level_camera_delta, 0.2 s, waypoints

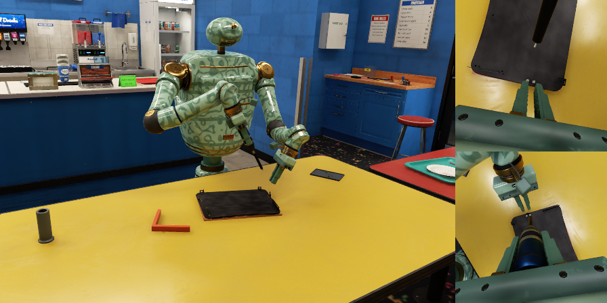R 92 395 1405, 45 89 6, 12 0 -99, 36. L 208 569 1435, -42 90 -9, -20 0 98, 12. Base. Camera 661, 1 30 95, 100 -3 0

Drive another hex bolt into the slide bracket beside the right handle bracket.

R498487485509523516464 L476512511493478511500 B500500500
